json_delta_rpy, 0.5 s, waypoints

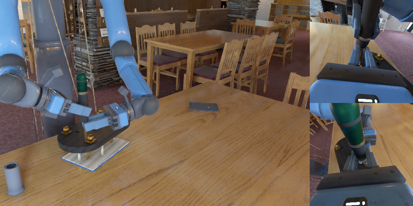R 526 -108 217, -5 88 -48, 100 5 -1, 30. L 527 -100 162, -11 -98 -13, -99 11 0, 17. Base. Camera 1291 -403 573, -74 55 -38, 58 81 3

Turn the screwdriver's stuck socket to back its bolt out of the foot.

{"right": {"position": {"x": -1.3, "y": 0.2, "z": -2.0}, "rotation": {"roll": -0.9, "pitch": -0.4, "yaw": 0.1}, "grip": 0.00}, "left": {"position": {"x": -0.1, "y": 0.0, "z": -0.3}, "grip": 0.00}, "base": {"forward": 0.1, "left": -0.1, "turn_left": 0.0}}
